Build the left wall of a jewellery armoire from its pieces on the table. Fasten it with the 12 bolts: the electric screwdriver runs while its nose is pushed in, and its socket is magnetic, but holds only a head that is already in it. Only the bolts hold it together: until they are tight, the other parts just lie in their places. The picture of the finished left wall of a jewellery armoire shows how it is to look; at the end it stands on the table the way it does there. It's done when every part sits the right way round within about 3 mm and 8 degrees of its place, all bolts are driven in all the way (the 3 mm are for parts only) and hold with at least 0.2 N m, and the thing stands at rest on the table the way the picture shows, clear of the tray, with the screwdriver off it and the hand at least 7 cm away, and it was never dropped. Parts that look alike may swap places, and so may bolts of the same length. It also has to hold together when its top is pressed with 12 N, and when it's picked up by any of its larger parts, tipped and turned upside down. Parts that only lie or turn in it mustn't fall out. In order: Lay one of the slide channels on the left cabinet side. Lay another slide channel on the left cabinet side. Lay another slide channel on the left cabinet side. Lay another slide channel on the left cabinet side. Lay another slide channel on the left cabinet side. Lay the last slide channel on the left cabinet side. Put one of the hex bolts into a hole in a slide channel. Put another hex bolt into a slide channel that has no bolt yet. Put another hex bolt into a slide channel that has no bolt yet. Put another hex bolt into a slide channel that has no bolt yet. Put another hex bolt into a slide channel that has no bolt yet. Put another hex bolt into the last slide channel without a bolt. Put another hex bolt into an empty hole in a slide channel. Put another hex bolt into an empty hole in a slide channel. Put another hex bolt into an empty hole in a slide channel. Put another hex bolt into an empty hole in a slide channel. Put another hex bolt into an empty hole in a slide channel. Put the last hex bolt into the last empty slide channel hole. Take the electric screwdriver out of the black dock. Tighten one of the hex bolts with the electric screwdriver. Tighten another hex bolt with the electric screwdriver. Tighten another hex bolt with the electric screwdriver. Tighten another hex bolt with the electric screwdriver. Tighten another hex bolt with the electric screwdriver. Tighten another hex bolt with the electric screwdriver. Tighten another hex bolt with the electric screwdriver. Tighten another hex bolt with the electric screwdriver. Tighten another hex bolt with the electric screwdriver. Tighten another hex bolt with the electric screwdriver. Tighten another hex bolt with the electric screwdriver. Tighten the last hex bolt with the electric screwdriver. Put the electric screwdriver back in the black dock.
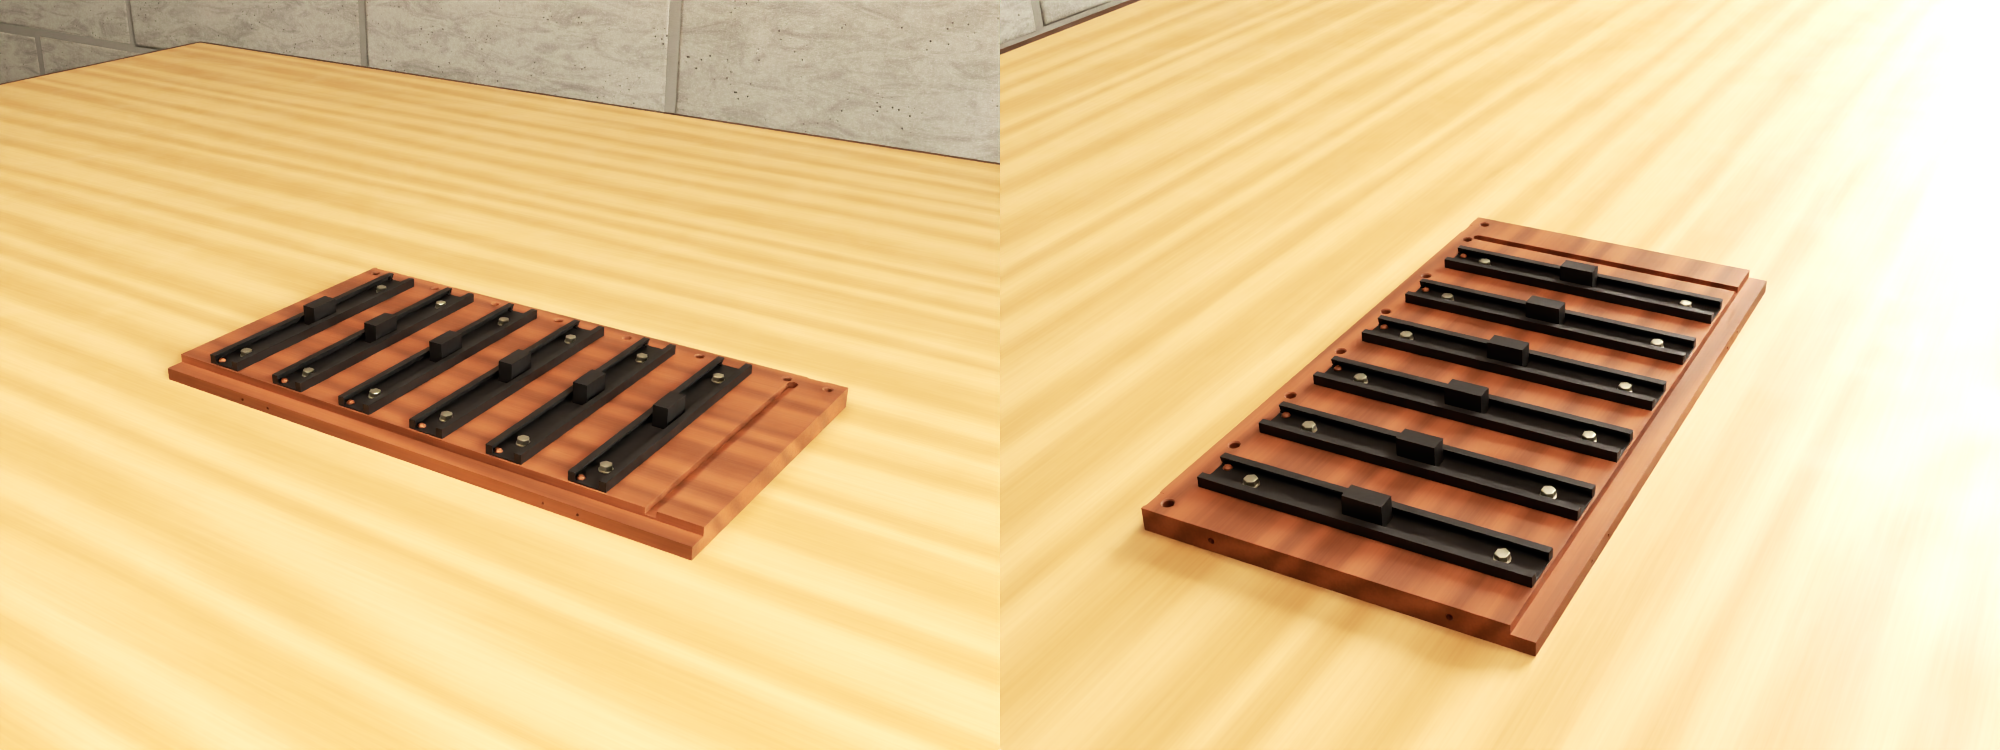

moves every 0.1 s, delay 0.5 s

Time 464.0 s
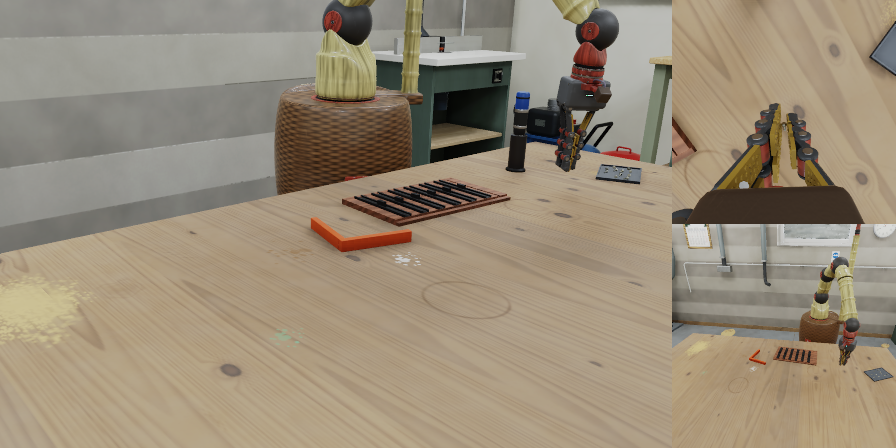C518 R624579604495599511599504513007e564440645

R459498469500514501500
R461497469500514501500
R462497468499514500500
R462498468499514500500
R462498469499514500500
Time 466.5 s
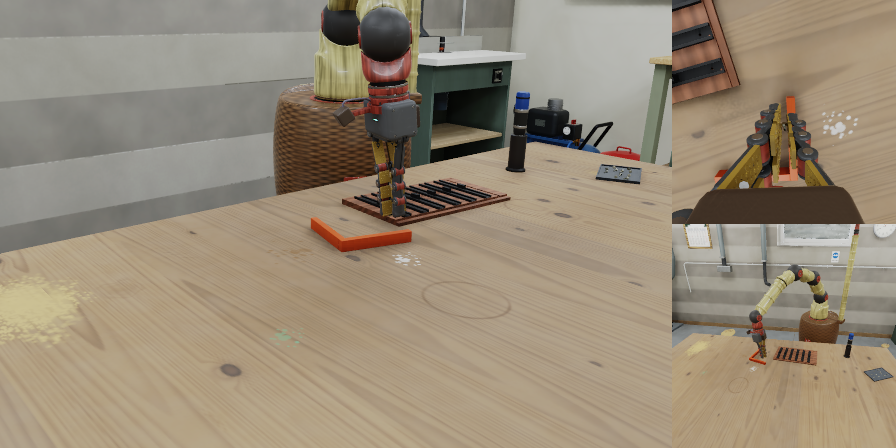C518 R525580517511599505540500408007e511455603

hold
hold
R500498501
hold
hold
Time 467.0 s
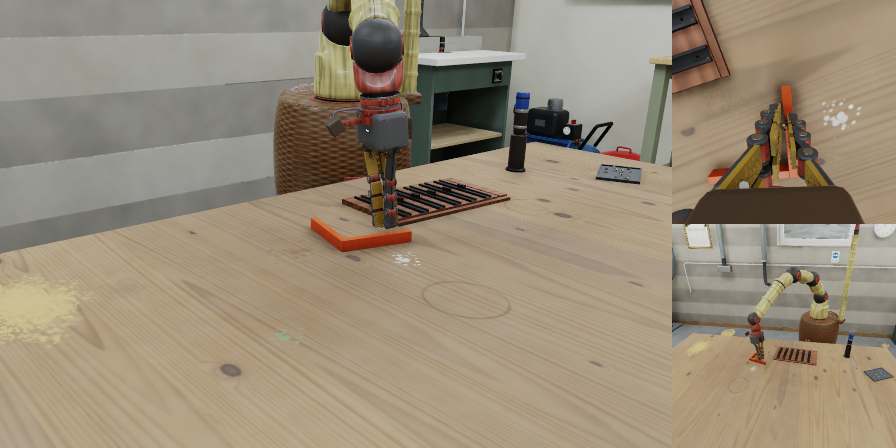C518 R524584516511599504538500408007e511457602

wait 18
R499500500500501499500
R499501499500502499500
R499502499500502500500
R499502499499502500500
R500502500
R500501501
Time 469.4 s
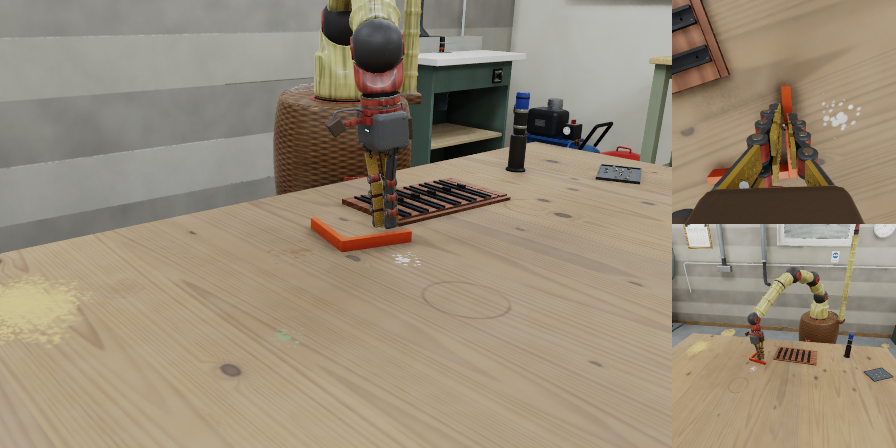C518 R524584516511599504538500407007e511457602

R500500501
R499500501
hold
hold
hold
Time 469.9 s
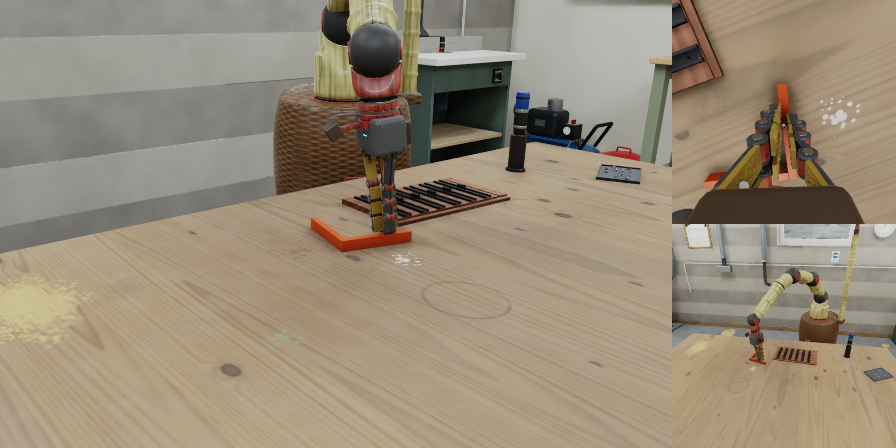C518 R524586515512599503535499406007e510458602

hold
R500499501500500500508
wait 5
R500499501
hold
hold
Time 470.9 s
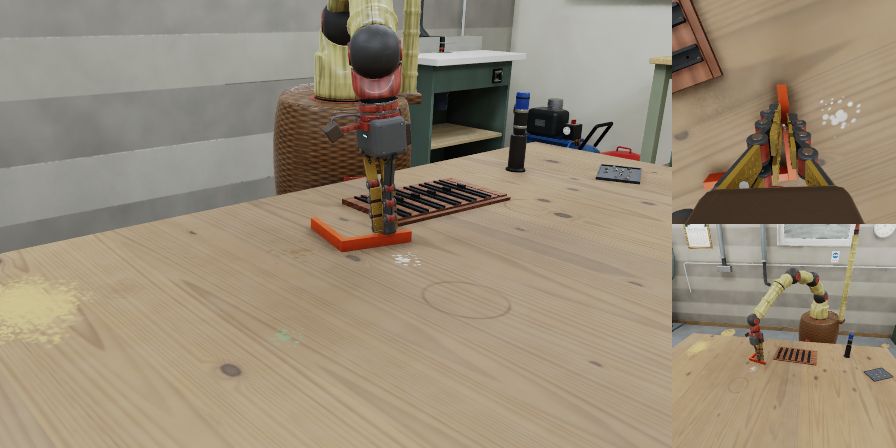C518 R524586515512599504535499406012e510458601

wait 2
R500498501500500501500
R500497501
R500496501498500504500
R500495501497499507500
R501495502495499511500
